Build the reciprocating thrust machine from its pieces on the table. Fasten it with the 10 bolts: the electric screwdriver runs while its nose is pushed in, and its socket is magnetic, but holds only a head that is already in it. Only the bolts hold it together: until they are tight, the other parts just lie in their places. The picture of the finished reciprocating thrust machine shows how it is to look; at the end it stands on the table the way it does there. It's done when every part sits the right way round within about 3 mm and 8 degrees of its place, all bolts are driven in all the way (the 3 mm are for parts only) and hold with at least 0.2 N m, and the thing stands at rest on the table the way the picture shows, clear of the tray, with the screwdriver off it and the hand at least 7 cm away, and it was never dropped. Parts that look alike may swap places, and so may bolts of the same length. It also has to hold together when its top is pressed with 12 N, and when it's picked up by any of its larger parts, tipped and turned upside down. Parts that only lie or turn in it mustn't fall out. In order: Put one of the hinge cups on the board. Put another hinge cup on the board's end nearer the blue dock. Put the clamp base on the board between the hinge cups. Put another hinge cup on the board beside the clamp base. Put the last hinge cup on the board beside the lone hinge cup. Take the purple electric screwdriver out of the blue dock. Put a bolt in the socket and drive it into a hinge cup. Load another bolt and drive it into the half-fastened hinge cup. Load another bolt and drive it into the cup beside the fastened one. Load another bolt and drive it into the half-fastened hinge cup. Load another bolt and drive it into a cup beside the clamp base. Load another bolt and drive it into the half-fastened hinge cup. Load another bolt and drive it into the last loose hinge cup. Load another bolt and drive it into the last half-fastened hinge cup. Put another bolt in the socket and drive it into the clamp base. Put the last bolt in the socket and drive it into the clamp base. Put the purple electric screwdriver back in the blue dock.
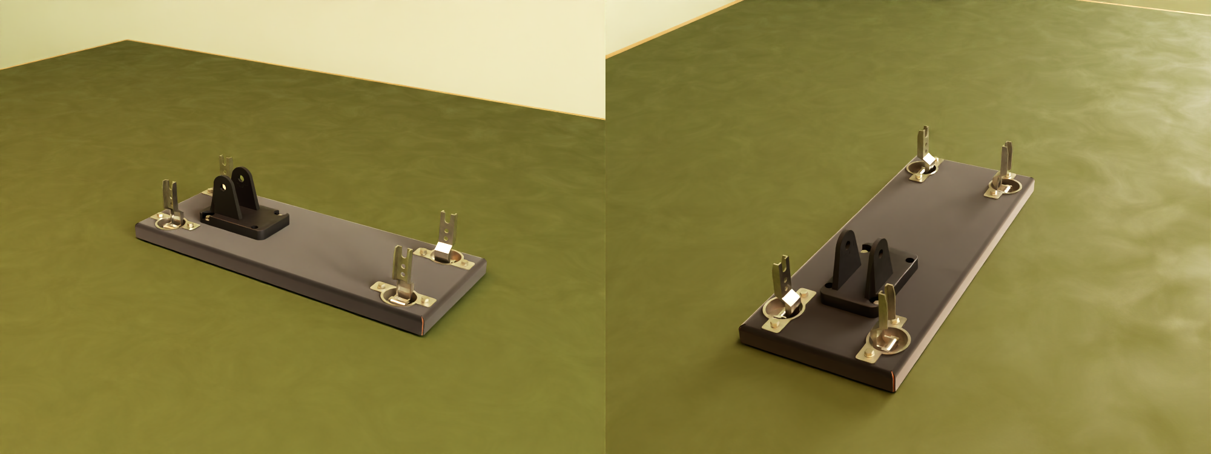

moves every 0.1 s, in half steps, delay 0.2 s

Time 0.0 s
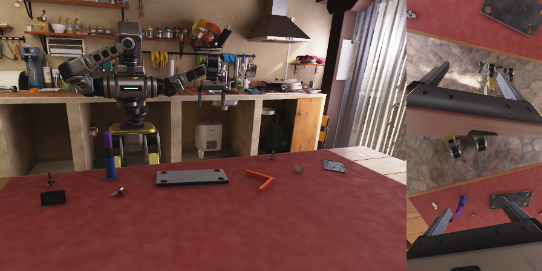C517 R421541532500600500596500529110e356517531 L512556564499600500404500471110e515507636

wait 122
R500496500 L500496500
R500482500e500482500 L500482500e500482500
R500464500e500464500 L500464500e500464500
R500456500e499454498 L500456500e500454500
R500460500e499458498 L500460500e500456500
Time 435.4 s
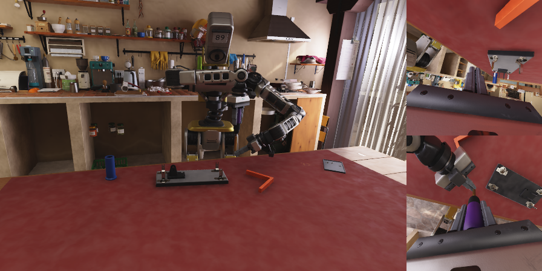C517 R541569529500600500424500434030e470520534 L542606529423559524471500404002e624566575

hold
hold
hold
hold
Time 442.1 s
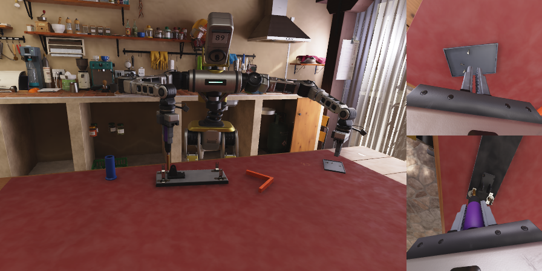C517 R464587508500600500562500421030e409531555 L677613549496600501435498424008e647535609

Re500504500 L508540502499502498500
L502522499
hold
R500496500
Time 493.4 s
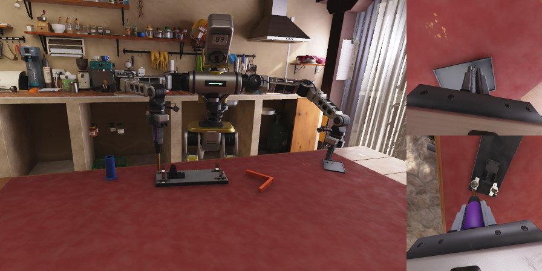C517 R454587506500600500562500421030e405530560 L670622560487599510572503569008e647536612

R500504500 L496510505519484517500
R500504500 L498510504512492509500
L498512504
L499514503503500501500
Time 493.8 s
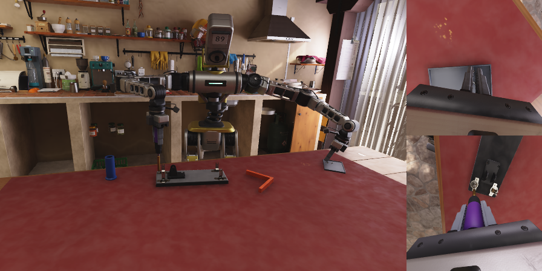C517 R454588506500600500562500421030e405530560 L669624561469592522560502580008e644548602

hold
L500504500
hold
hold
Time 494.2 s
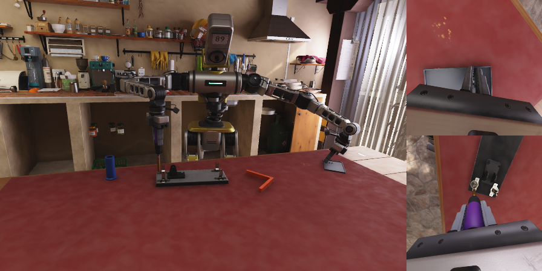C517 R454589506500600500562500421030e405530560 L669626562466591524559500581008e643550599

hold
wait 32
R500500500 L500502500500500500492
R500504500
R498506501
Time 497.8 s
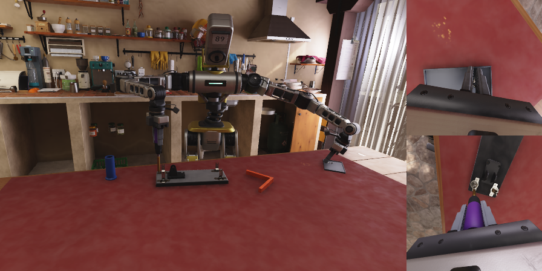C517 R454589506500600500562500421030e405530560 L669626562467591524559500580008e643550599

R498508501
R498508501
R500512500
R500514500
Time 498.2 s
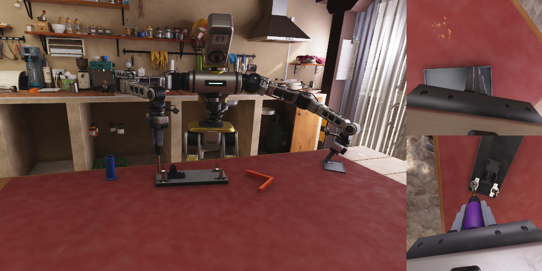C517 R454589506501600500562499421030e405531560 L669626562467591524559500580000e643550599

R500514500
R498514501
R498514501
hold
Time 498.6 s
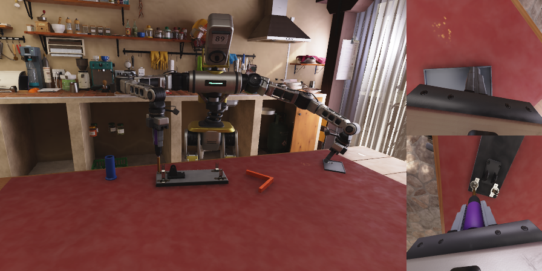C517 R454590506501600500562500421030e405531559 L669626562467591524559500580000e643550599

hold
hold
R498514501
hold
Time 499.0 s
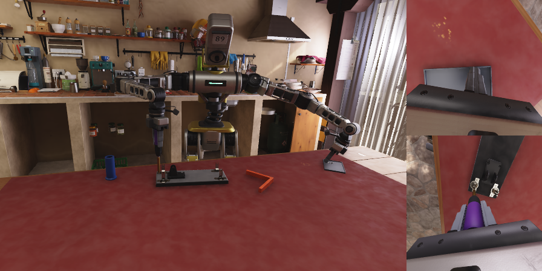C517 R454591506501600500562499421030e405531560 L669626562466591524559500580000e643550599

hold
R500514500
hold
R498516501
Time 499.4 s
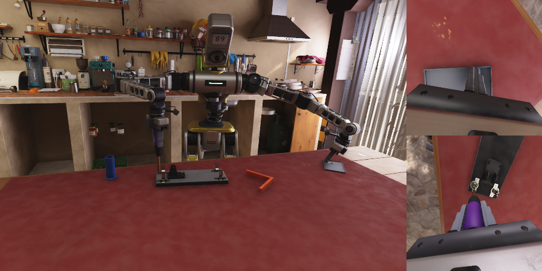C517 R454591506501600500562499421030e405531559 L669626562466591524559500580000e643550599

hold
hold
hold
hold
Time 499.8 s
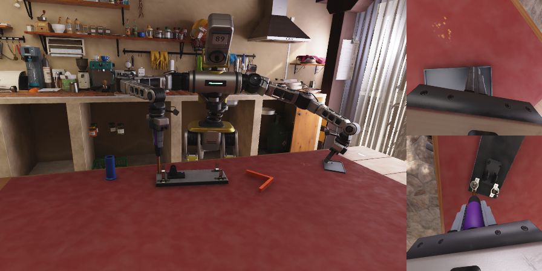C517 R454591506501600500562499421030e405531560 L669626562466591524559500580000e643550599

hold
hold
R500514500
hold
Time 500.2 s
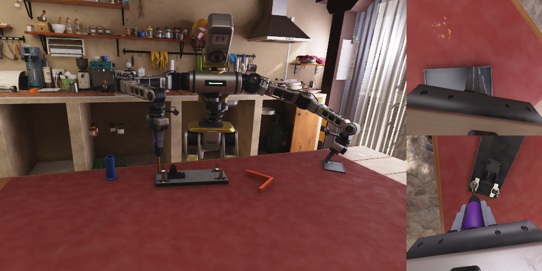C517 R454591506501600500562499421030e405531560 L669626562466591524559500580000e643550599

R500516500
hold
hold
hold
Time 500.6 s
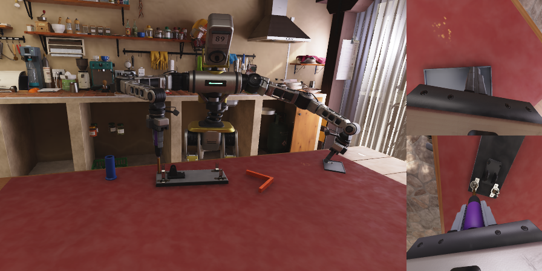C517 R454591506501600500562500421030e405531559 L669626562466591524559500580000e643550599

hold
R501514502
hold
hold
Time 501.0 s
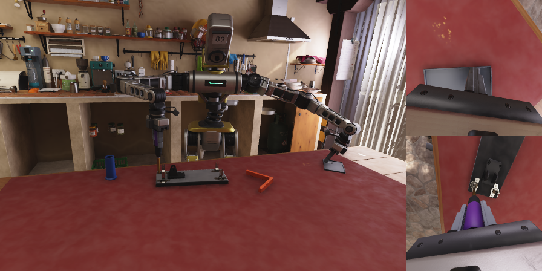C517 R454591506500600500562500421030e405531559 L669626562466591524559500580000e643550599

hold
hold
hold
hold
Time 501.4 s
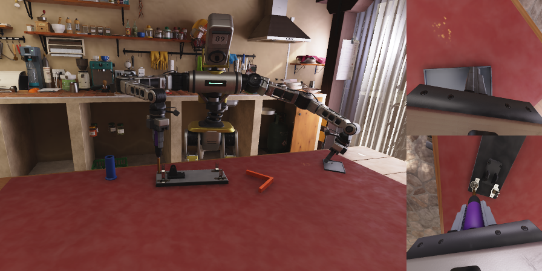C517 R454592506500600500562500422030e405531559 L669626562466591524559500580000e643550599

hold
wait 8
L500502500500500500514
L500502500500500500510
hold
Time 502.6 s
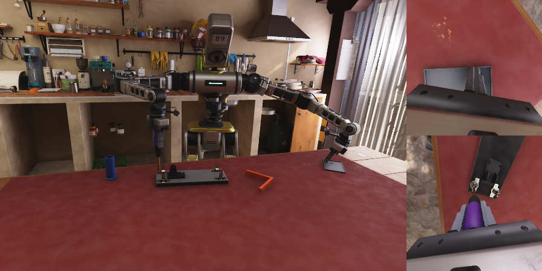C517 R454592506500600500562500421030e405531559 L669626562466591524559501580002e643550599

hold
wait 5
L500498500
L498492501
L500484500498502497500
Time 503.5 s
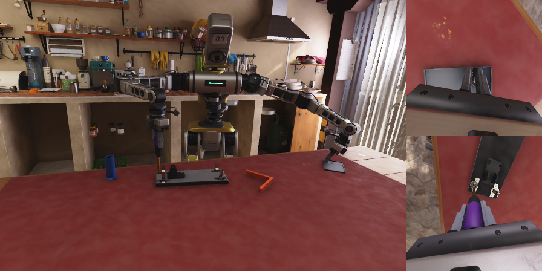C517 R454592506500600500562500421030e405531559 L669626562466591524559501580010e643550599

L502476496494506494500
L508480493482516485500
L512490488468528470500
L510494485463532464500
